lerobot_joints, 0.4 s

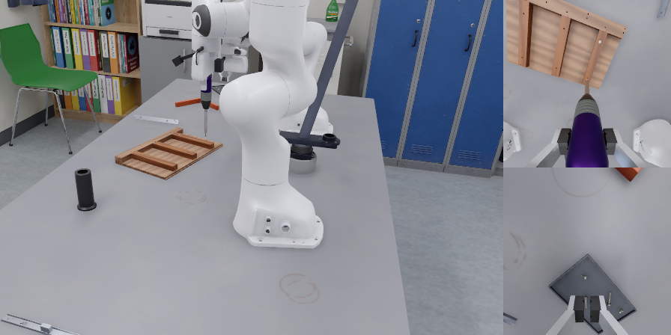R joints -25 21 -17 135 24 34 30, 417 -682 73, 0 17 -99, 100 -4 -1, 6. L joints 33 -1 24 137 1 44 57, 324 -52 225, -1 0 -100, 0 -100 0, 35. Camera -71 1325 632, 15 -89 -44, -98 -19 5
{"right_j1.pos": -24.8, "right_j2.pos": 20.9, "right_j3.pos": -17.2, "right_j4.pos": 134.7, "right_j5.pos": 24.3, "right_j6.pos": 34.3, "right_j7.pos": 29.8, "right_grip.pos": 8, "left_j1.pos": 33.4, "left_j2.pos": -1.2, "left_j3.pos": 23.9, "left_j4.pos": 137.1, "left_j5.pos": 1.0, "left_j6.pos": 44.3, "left_j7.pos": 56.5, "left_grip.pos": 44}

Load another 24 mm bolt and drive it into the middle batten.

{"right_j1.pos": -25.5, "right_j2.pos": 27.1, "right_j3.pos": -18.9, "right_j4.pos": 131.7, "right_j5.pos": 22.7, "right_j6.pos": 24.5, "right_j7.pos": 28.9, "right_grip.pos": 10, "left_j1.pos": 33.4, "left_j2.pos": -1.3, "left_j3.pos": 23.9, "left_j4.pos": 137.0, "left_j5.pos": 1.2, "left_j6.pos": 44.5, "left_j7.pos": 56.4, "left_grip.pos": 0}
